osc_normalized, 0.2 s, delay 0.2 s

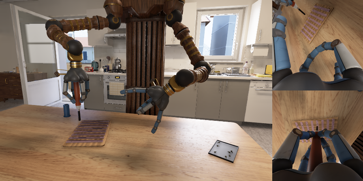R 626 -251 183, 0 1 -100, -81 58 1, 21, tips 0 -25 178, 20 -6 178, 6 15 177, -17 9 175. L 637 87 146, 0 -77 -64, -100 0 0, 0, tips 0 8 162, 126 0 172, 0 -7 162, -127 0 172. Base. Camera 1362 241 408, -96 -21 -20, -22 98 1

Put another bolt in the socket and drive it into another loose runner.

[0.000, 0.099, 0.035, 0.131, 0.017, -0.072, 0.94, 0.000, 0.000, 0.000, 0.000, 0.000, 0.000, 0.000, 0.000, 0.000, 0.000, 0.000, 0.000, 0.000, 0.000, 0.000, 0.000, 0.000, 0.000, 1.00, 0.000, 0.000, 0.000, 0.000, 0.000, 0.000, 0.000, 0.000, 0.000, 0.000, 0.000, 0.000, 0.000, 0.000, 0.000]
